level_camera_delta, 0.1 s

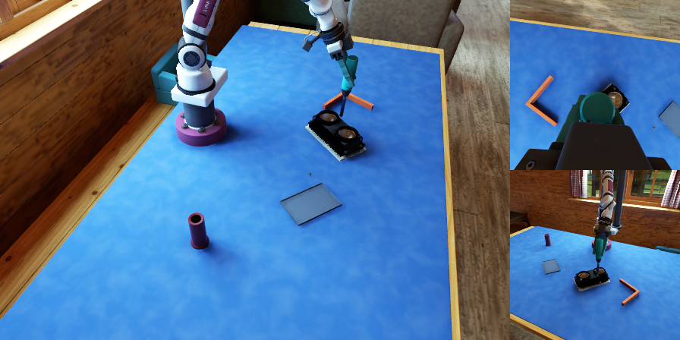R 295 606 998, 48 87 -14, -28 0 -96, 33. Camera 814, 0 71 71, 100 0 0

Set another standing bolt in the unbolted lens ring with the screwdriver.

R499504499500500500467
